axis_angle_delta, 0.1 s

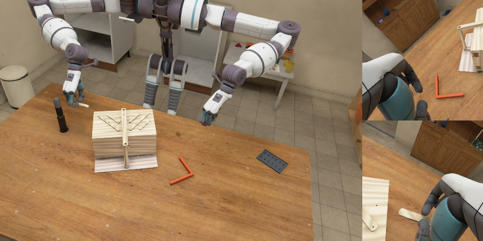R 642 -223 235, 2 11 -99, 100 -2 1, 2, tips 24 42 134, 27 72 135, 8 56 79. L 563 431 272, -1 0 -100, -94 34 1, 8, tips 24 -38 133, 26 -79 136, 9 -54 93. Base. Camera 1588 532 1150, -74 -17 -65, -29 95 8

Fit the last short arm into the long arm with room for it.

right position: 1.1 5.4 -1.0; rotation: -0.06 0.06 -1.00 8.5; gripper: 0.0; thumb: 0.1 0.6 -0.3; index: 0.1 -0.6 -0.3; middle: 0.0 0.0 0.0
left position: 0.0 0.0 0.1; rotation: -0.60 -0.80 0.01 0.1; gripper: 0.8; thumb: 0.0 0.0 -0.1; middle: 0.0 0.0 0.0
base: 0.0 0.0 0.0
